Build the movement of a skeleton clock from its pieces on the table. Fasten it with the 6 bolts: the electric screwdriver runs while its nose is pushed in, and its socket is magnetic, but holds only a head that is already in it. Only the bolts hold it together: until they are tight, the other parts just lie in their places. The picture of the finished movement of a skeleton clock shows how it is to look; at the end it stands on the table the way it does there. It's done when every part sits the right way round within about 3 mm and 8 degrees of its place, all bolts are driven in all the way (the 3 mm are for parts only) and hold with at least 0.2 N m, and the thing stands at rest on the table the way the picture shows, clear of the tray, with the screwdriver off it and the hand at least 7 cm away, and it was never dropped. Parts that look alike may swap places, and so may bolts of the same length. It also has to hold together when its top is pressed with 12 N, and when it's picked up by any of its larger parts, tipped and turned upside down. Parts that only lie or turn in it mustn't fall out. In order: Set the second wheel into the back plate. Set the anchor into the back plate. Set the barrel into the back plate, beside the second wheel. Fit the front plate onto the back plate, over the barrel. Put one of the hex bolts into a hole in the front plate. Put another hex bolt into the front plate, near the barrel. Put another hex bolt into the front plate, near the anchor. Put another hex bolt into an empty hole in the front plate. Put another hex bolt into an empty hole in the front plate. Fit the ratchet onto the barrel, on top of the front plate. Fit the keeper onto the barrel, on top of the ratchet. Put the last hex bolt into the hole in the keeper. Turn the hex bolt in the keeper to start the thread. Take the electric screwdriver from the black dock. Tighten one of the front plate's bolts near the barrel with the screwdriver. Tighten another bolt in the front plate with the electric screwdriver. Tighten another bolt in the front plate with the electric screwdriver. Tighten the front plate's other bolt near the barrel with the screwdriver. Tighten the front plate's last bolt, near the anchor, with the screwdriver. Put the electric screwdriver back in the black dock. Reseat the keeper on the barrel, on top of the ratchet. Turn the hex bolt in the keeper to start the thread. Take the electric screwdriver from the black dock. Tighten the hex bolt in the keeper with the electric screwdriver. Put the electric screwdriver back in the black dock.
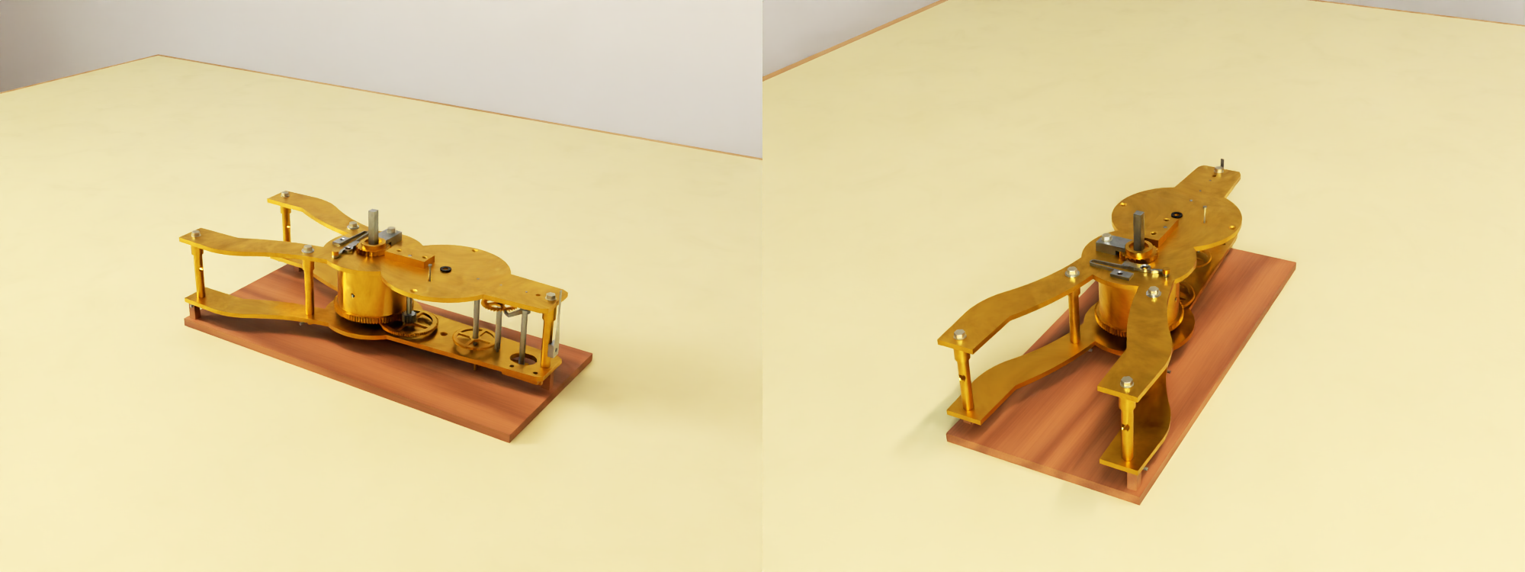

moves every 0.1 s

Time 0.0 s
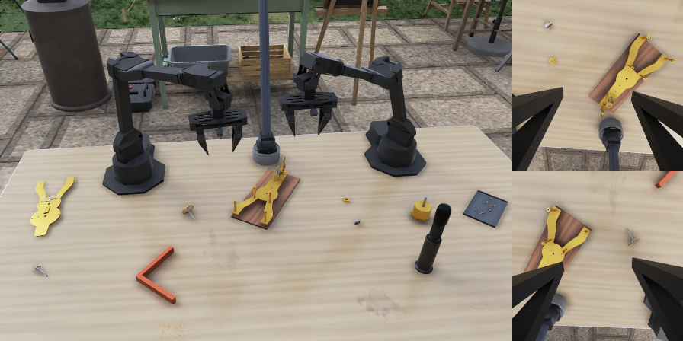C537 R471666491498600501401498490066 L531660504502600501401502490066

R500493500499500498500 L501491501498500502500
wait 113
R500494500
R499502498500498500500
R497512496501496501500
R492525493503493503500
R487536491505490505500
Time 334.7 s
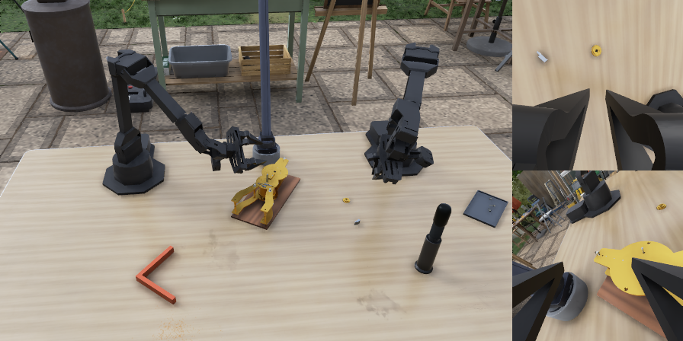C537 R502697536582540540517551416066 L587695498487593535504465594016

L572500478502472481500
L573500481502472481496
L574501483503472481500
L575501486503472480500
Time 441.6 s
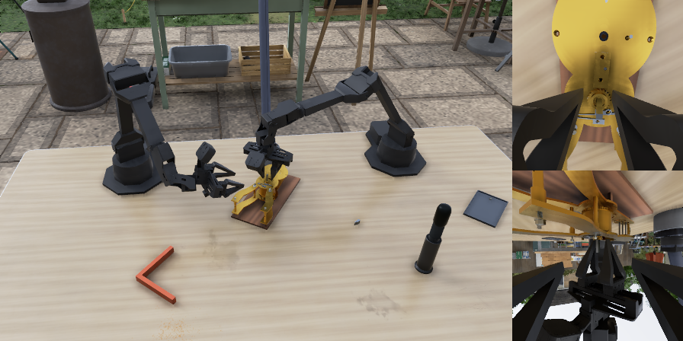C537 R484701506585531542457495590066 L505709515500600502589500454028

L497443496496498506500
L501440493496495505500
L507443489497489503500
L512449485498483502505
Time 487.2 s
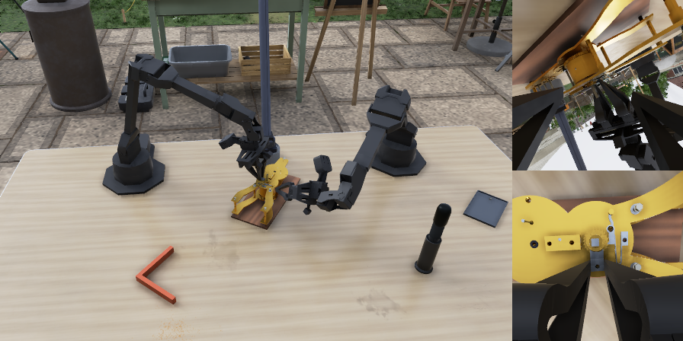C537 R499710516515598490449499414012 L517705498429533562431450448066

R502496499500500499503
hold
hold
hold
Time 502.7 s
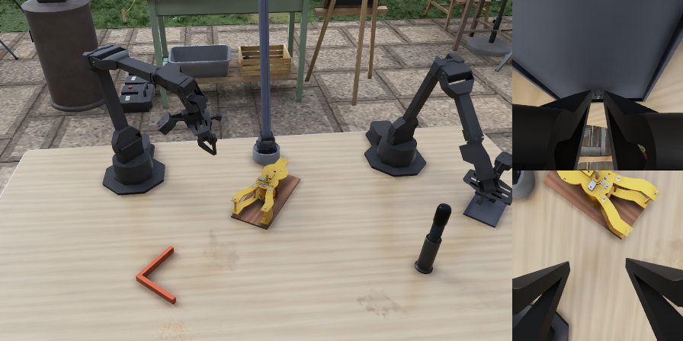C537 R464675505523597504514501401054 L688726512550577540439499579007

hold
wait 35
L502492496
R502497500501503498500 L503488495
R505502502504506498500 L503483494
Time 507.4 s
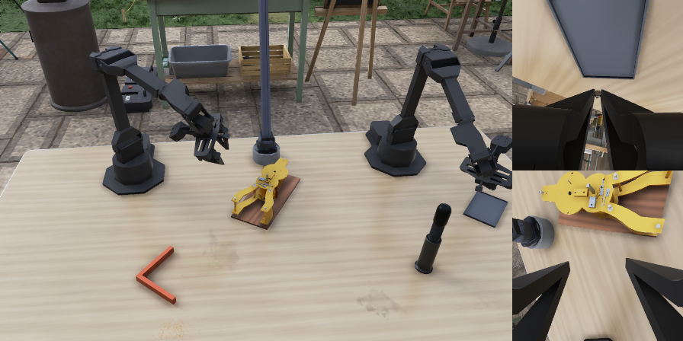C537 R472685511532591527471536412054 L679709504555578530440512579006

R517514506524529501500 L447462455478503495500
R517513505524529501504 L444465457477503497500
R517512504524529502500 L441468459476503498500
R516512502524530503503 L439470461476502500500
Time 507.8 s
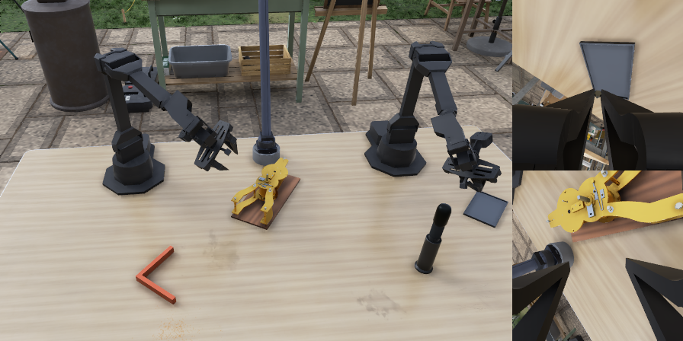C537 R477691513541582540442557442054 L660700490558581509443533575006

R515512501524529504500 L437472464476502501500
R515511500524529504504 L435473467477502503500
R514511498524529505500 L433474470477502505500
R514510496524529505500 L431475473478502506500
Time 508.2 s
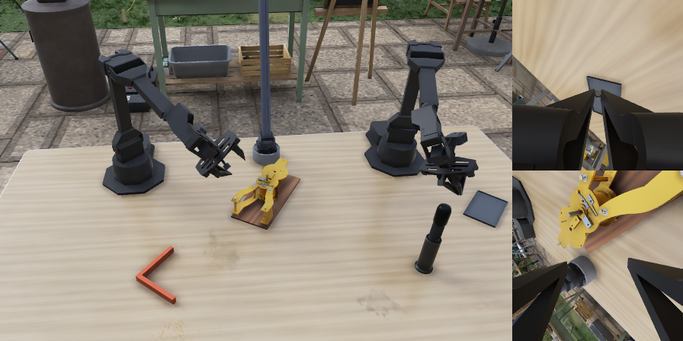C537 R482696513550574546425563479058 L640695481556582491442547567006

R513510495524529505500 L430478476479503507500
R513510493524528505503 L429481479481503508500
R512510492524528506500 L428483482481502509500
R511510491524528506500 L428483485482502510500
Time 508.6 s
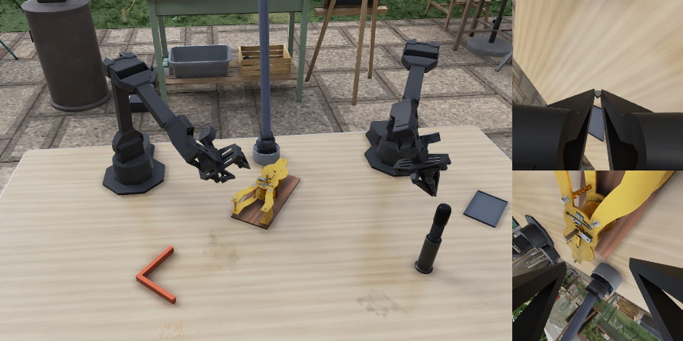C537 R485700512559565548420557520061 L618692476550583474439554558006

R510510490523528507500 L427484488483502511500
R509510490523526506503 L426484491484502512500
R508509490520523505500 L425484495485502513500
R506508490517520504500 L425485498486502514500
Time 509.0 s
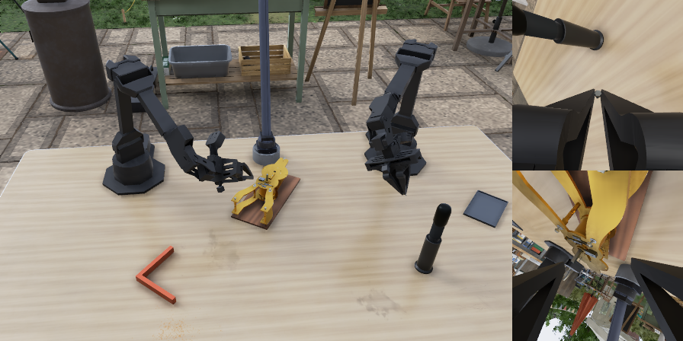C537 R488704510567559546426542553064 L596689474539583461433555550006

R504505491513515503500 L425486503487502515500
R503502493509511502500 L426487506488502515500
R502500495506507501500 L426487510489502515500
L426488513490502516500
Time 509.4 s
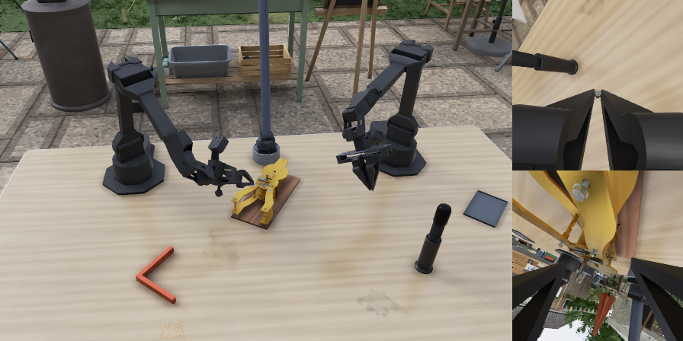C537 R489706508570557544431534564064 L574687476527583451426550545006

L426488516490502516500
L427488519491502517500
L427489522492502517500
L428490525493502517500
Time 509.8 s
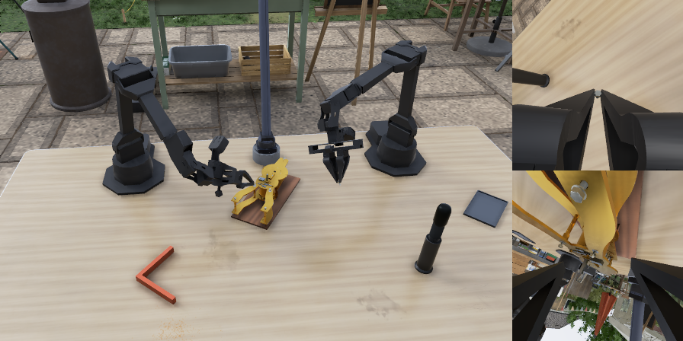C537 R489706508570557544432534565064 L552686483512582444419541542006

L430491528494502517500
L431492531495502517500
L432493534496502517500
L433495536497502517500
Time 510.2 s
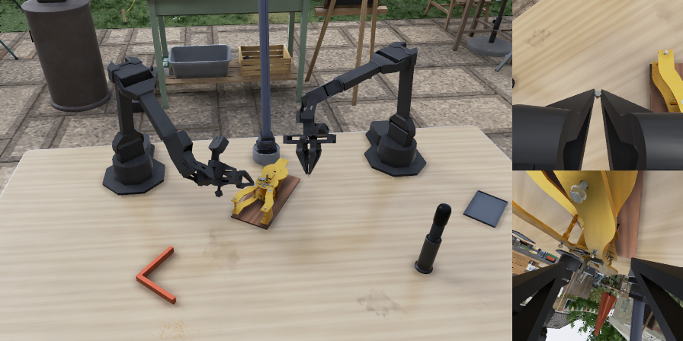C537 R489706508570557544432534565064 L531687493498581441413528541006

L435498539498503517500
L437500540498503518500
L439504541499502517500
L443508541500502516500
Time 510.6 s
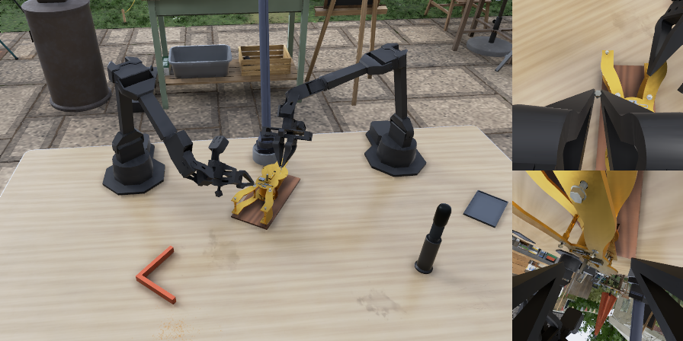C537 R489706508570557544432534565064 L515690504486580441411515542006

L451516538500502514500
L460522533500502511500
L472524523500502508500
L482525514
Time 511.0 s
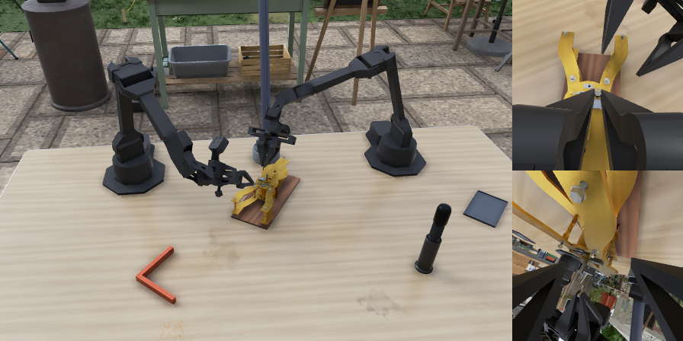C537 R489706508570557544432534565064 L502699516476578443410504544006

L490521507
L495515503
L497507502499500502500
hold
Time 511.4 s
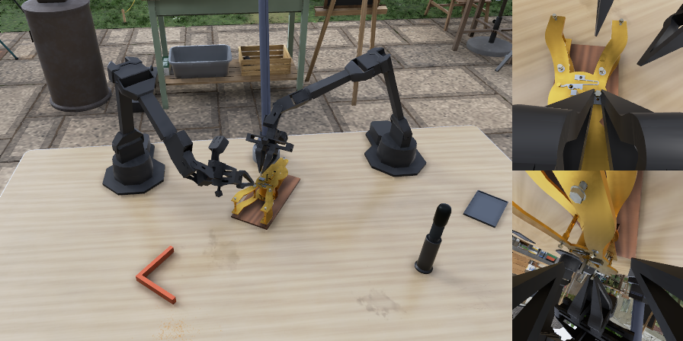C537 R489706508570557544432534565064 L501706517475578443410503543006

hold
hold
hold
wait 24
L496495501
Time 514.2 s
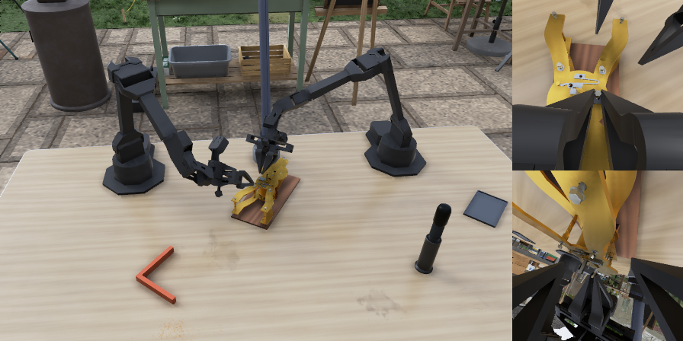C537 R489706508570557544432533565064 L501706517475578443410503543006

L495496501
hold
L494495500
L494494500
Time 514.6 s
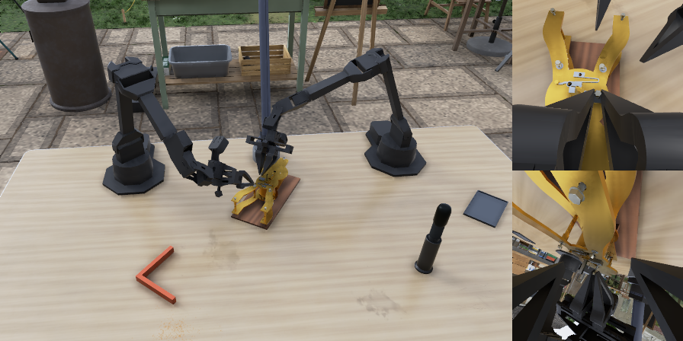C537 R489706508570557544432533565064 L501707517476578443410504543006

L493494501
hold
L493492501
hold
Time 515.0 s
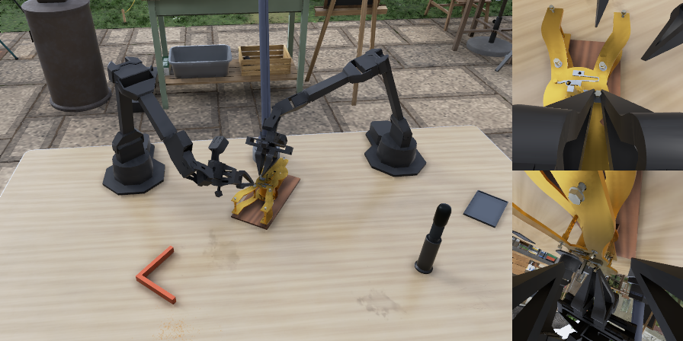C537 R489706508570557544432533565064 L501708517476578443410504543006

hold
hold
hold
hold
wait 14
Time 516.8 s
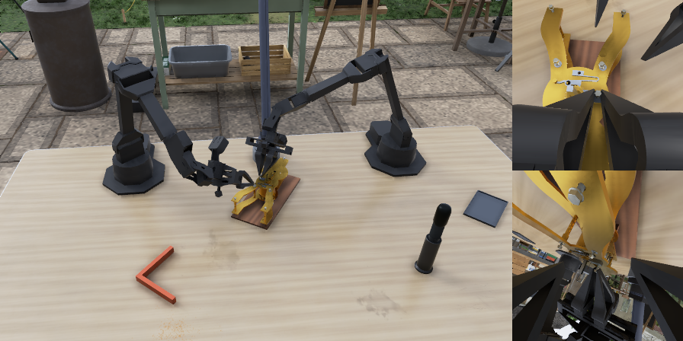C537 R489706508570557544432533565064 L501708517476578443410504543006

hold
hold
hold
L493490501499501503514
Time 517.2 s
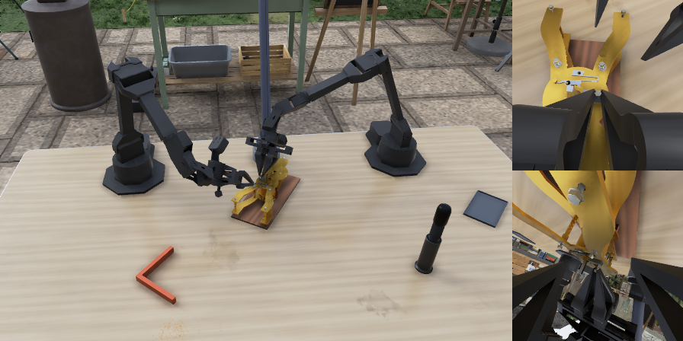C537 R489706508570557544432533565064 L501708517476578443410504543006

L493490501499501503511
hold
hold
hold
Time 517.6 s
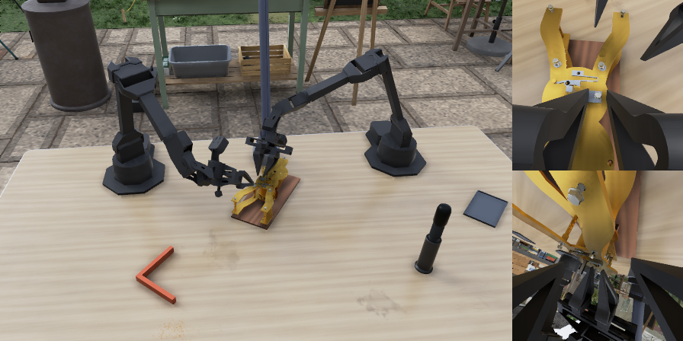C537 R489706508570557544432533565064 L500708517476578443410504543017

hold
hold
hold
hold
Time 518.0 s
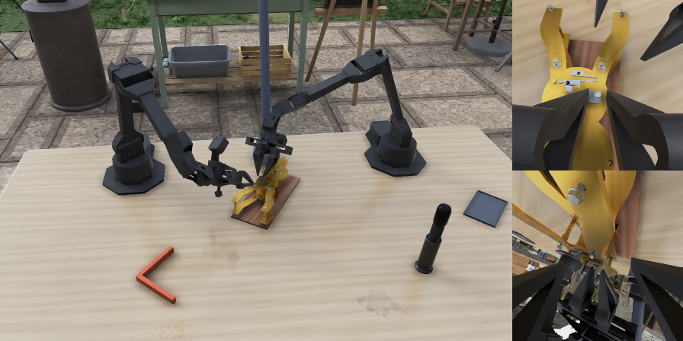C537 R489706508570557544432533565064 L500708517476578443410504543017

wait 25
L495488501
L495479502499501504500
L496470503499501505500
L497462504
L499454505498501505500
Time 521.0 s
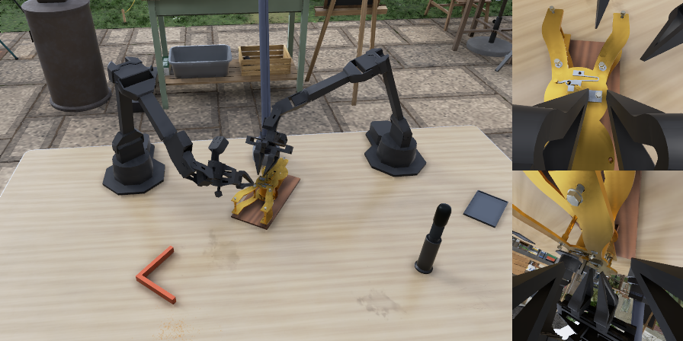C537 R489706508570557544432533565064 L501707517476579443410504543017

L505448503499502503500
R502495498499500499500 L514444499500503499500
R503494500497497498500 L528443493502506494500
R505493503495494498500 L542446487505509490500
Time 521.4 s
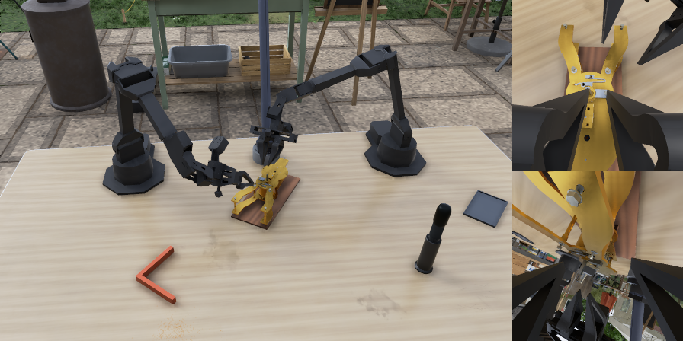C537 R488706508569557544432533565064 L505697518478580445413509548017

R507492506493489498500 L554451481507512487500
R509491510490484498500 L562458480510515485506
R510491514488479498500 L566464484512519486500
R510491516485475498495 L567468488513523487512
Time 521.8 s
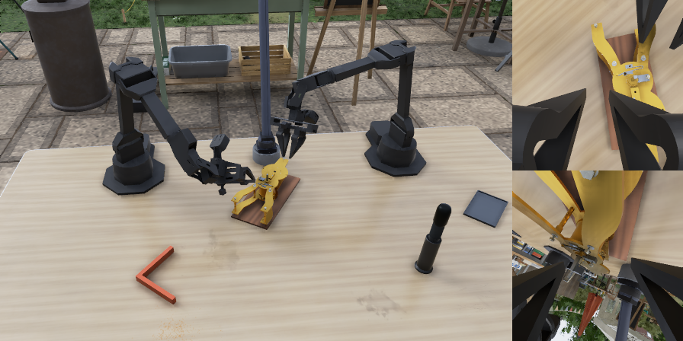C537 R489706510564560548425537555064 L520687513485588454423519561022

R510491517483472498500 L566471493514526490500
R509492517481470499488 L563473497514528493506
R508492516480469499500 L559476502513530497500
R507492514480469500491 L555477506512530500506
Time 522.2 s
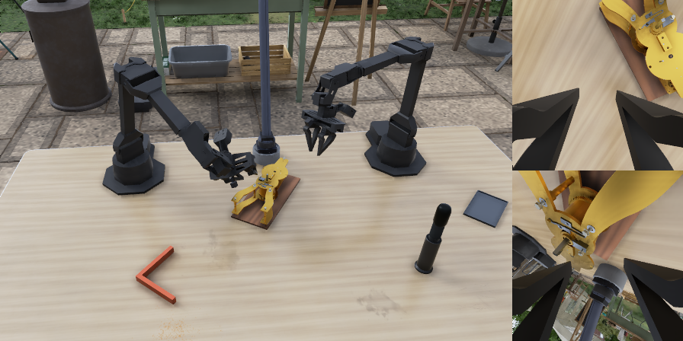C537 R491705516547570554412544519051 L543681511487596476453516587036

R507492510479469500500 L549479509510530503500
R507492507479469500491 L542480511508529506506
R508491504478469500500 L534482512506525507500
R508490502478470500491 L526483511504521508506
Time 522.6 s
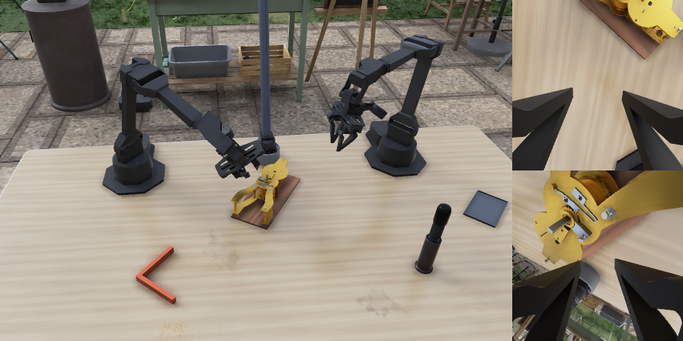C537 R492705519530581551411543484033 L556677513481598491482506598048

R509489500477471501500 L518486509502515507500
R510488498476471501490 L512488507501510506500
R512486495475471501500
R514485494475472501500
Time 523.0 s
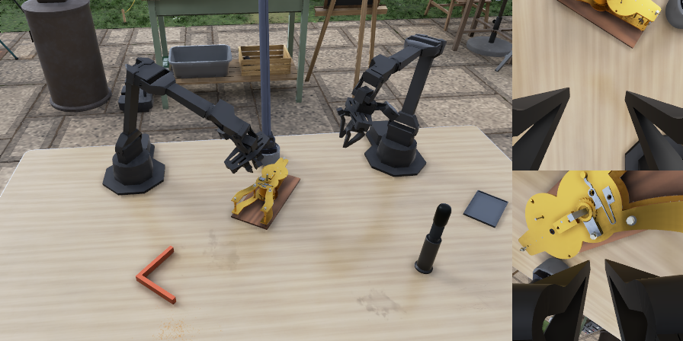C537 R494703519511593535423530444015 L562675516475597499499501600054

R515483492475474501500 L502493501499501502500
R516483492475476501500
R516485492477479501500
R516489493480482500500
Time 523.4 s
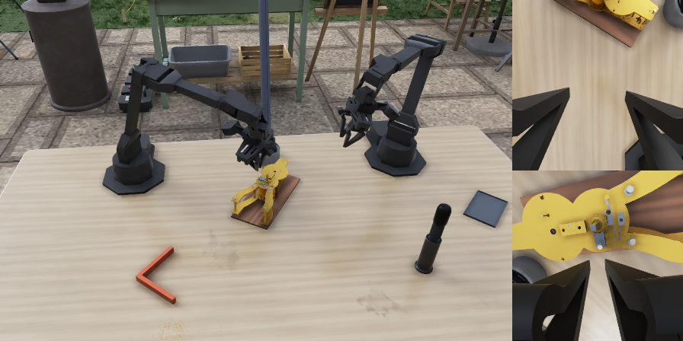C537 R497701517501599511441510420015 L562675516475597499500501600054

R512498495485486500500
R509506496490490500500
R506509497
R504509499
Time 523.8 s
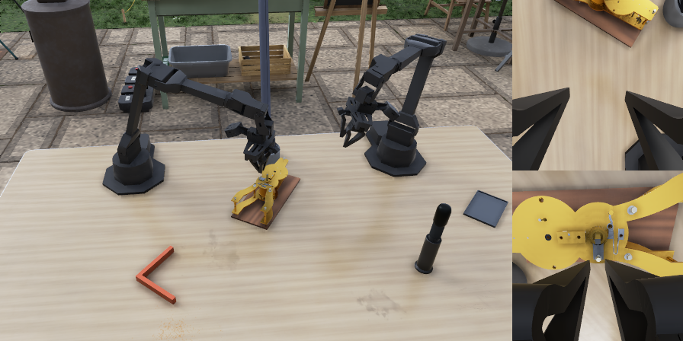C537 R499702516498600499451498413015 L562675516475597499500501600054

R502506500
R502502501
hold
hold
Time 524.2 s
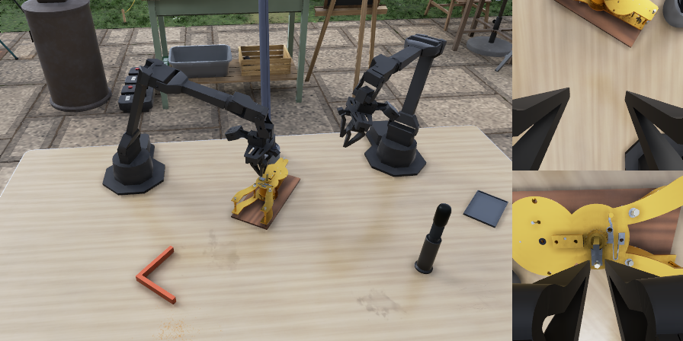C537 R500705516498600498451497413015 L562675516475597499500501600054

hold
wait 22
R502498502
R502500502
R502502502
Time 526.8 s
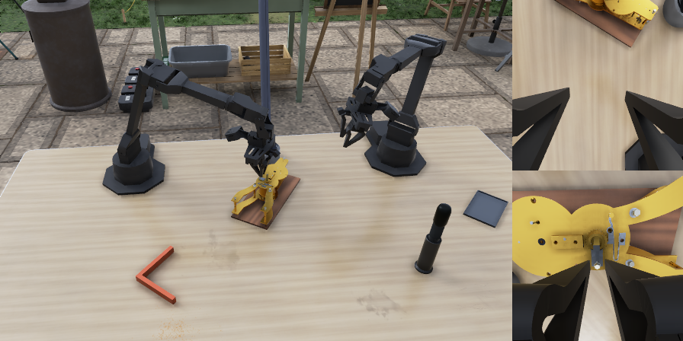C537 R500706516498600498451497413015 L562675516475597499500501600054

R502502502
R502501502
R502500502
R502499502
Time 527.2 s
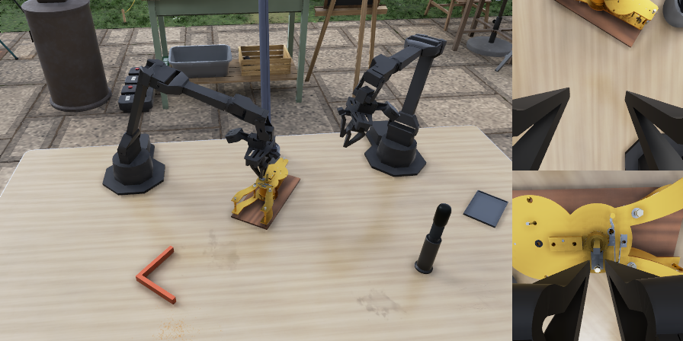C537 R500707516498600498452497413015 L562675516475597499500501600054

R502499502
hold
hold
hold
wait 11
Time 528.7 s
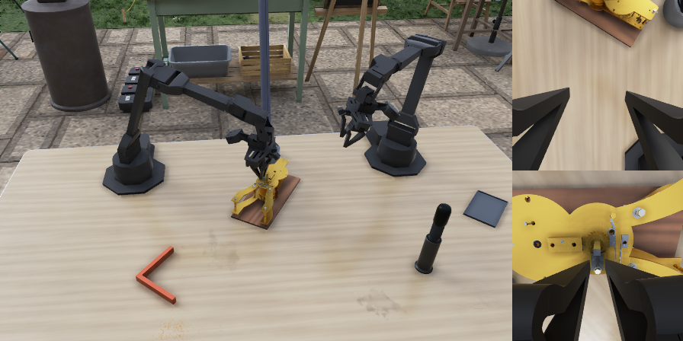C537 R500708516498600498452497413015 L562675516475597499500501600054

hold
hold
hold
hold
hold
hold
hold
hold
hold
hold
hold
hold
hold
R501495501
R501494500
hold
R501494499
R502494500
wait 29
R503494500499499498486
hold
hold
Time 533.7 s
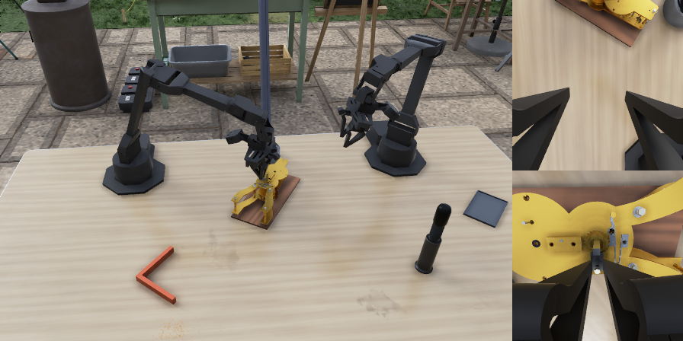C537 R500708516498600498452497412010 L562675516475597500500501600054

hold
R502493500499499498506
R502491500
R502490500499493497500
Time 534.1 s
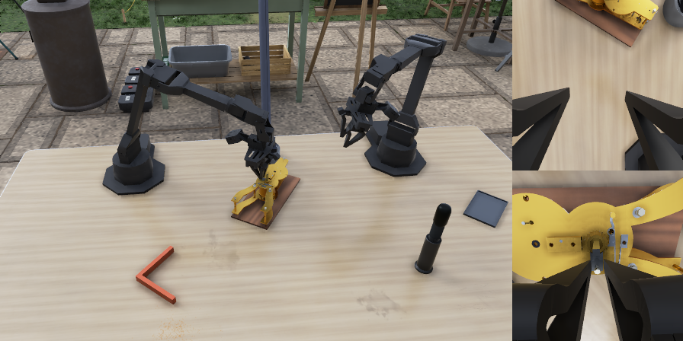C537 R500708516498600497452497412012 L562675516475597500500501600054

R503490500500474498500
R503490500500454498500
R503489500500440499500
R503489500500435499500
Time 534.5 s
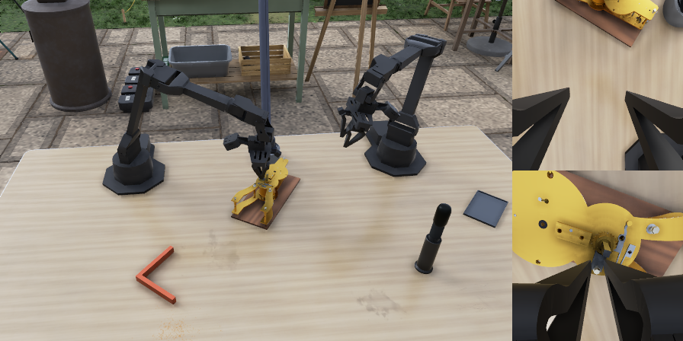C537 R500708516498600498492497400012 L562675516475597500500501600054

R503489500500433499500
R503489500500433499500
R503490500500433499500
R503491500500439499488
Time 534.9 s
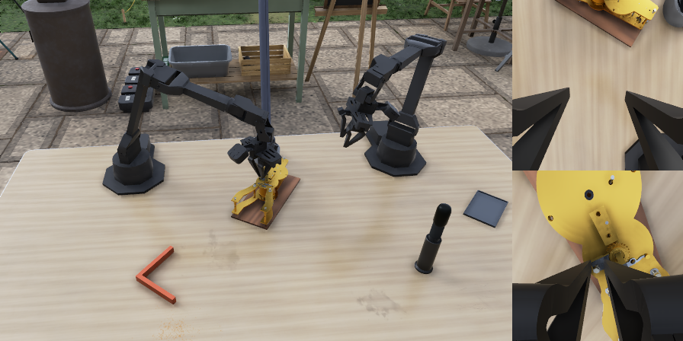C537 R500708516498600498565500424012 L562675516475597500500501600054

R502494500500459499500
R501496500500486499500
R500497500500520499500
R500497500499546498500
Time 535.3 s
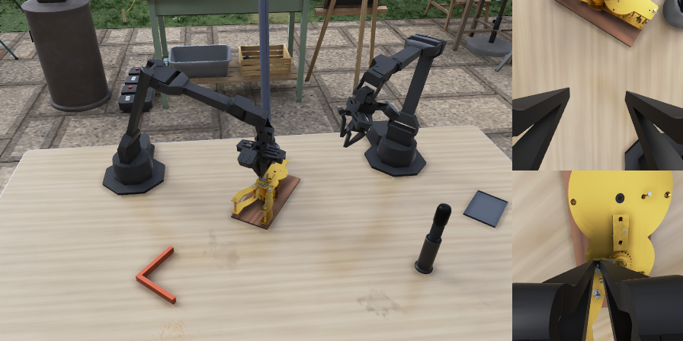C537 R500708516498600498583500444006 L562675516475597500500501600054

R500497500499563498500
R500497500499568498500
R500497500499570497500
R500497500498570497500
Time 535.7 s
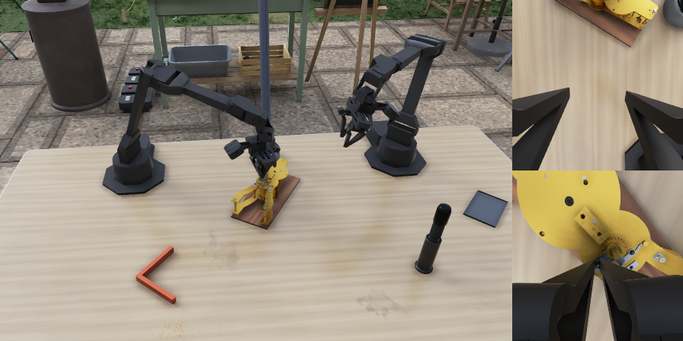C537 R500708516498600498522498402006 L562675516475597500500501600054

R500497500498570497500
R500497499498570498500
R500497499498570498500
R500497499498570498500
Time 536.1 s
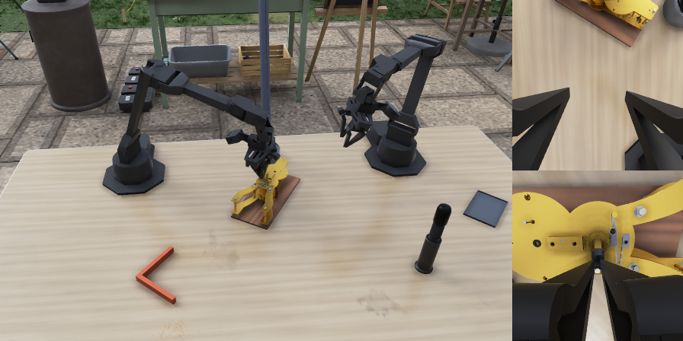C537 R500708516498600498443497418006 L562675516475597500500501600054

R500497499498570498500
R500497499499570498500
R500497499499570498500
R500497499499570498500
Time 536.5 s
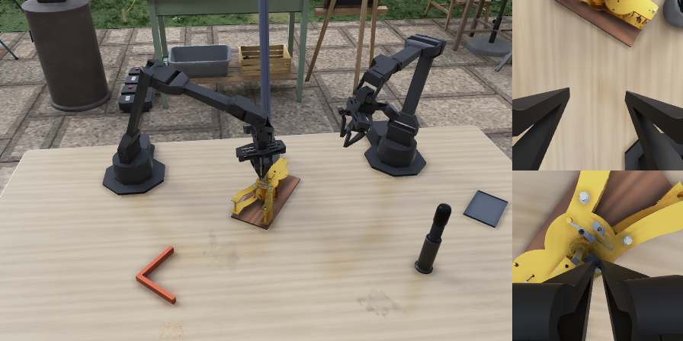C537 R500708516498600498401498485006 L562675516475597500500501600054

R500497499499570498500
R500497499498570498500
R499497499498571498500
R499497499498571498500
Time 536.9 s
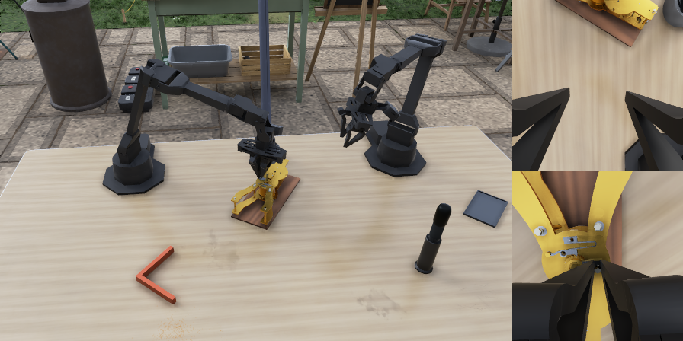C537 R500708516498600498422500562006 L562675516475597500500501600054

R499497499499570498500
R499496499499563498514
R501493499499543498506
R502490498499515497500
